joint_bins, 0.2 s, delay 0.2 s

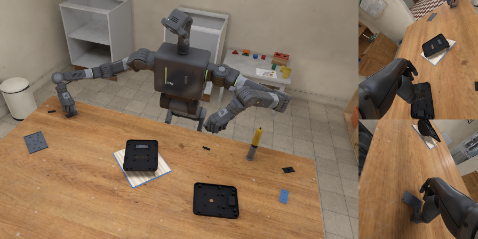R joints -21 53 49 70 89 -98 -101, 223 -631 25, 7 -5 -100, 52 86 0, 26, tips 16 19 107, 16 75 107, 6 43 74, -10 40 66, -21 39 60. L joints 73 75 -46 118 108 -78 -16, 380 267 293, 0 0 -100, -50 87 0, 13, tips 18 -27 106, 17 -67 108, 7 -44 74, -10 -40 66, -21 -39 60. Torso joints 265. Base. Camera 1321 307 1126, -75 -17 -65, -28 96 7

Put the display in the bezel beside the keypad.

130 128 125 126 127 130 126 68 128 128 128 128 128 128 128 128 128 128 128 128 128 128 128 128 128 128 128 128 128 128 34 128 128 128 128 128 128 128 128 128 128 128 128 128 128 128 128 128 128 128
